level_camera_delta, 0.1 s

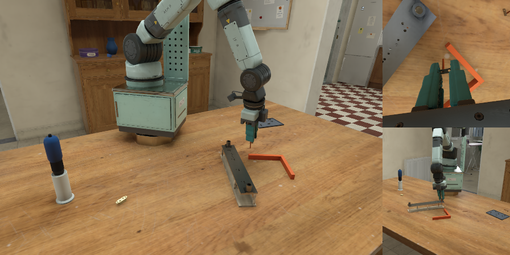R 222 364 767, 10 98 17, 55 -19 81, 14. Camera 472, 1 40 92, 100 -2 0

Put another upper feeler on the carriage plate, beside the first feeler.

R492497490506470498486
